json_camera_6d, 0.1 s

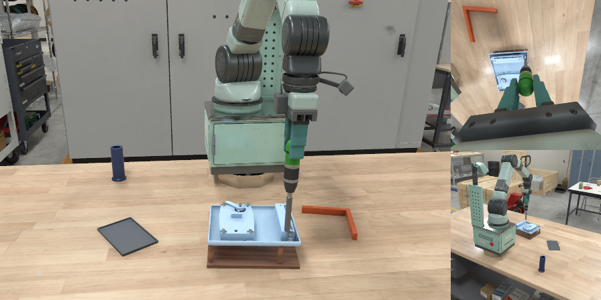R 139 -2 833, -3 93 35, 12 35 -93, 31. Camera 573, 1 -94 -35
{"arm": {"position": [0.139, -0.002, 0.833], "rotation": [0.992, -0.013, 0.123, 0.119, 0.355, -0.927], "gripper": 0.031}}

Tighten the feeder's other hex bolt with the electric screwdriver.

{"arm": {"position": [0.141, -0.003, 0.834], "rotation": [0.992, -0.013, 0.123, 0.119, 0.355, -0.927], "gripper": 0.000}}
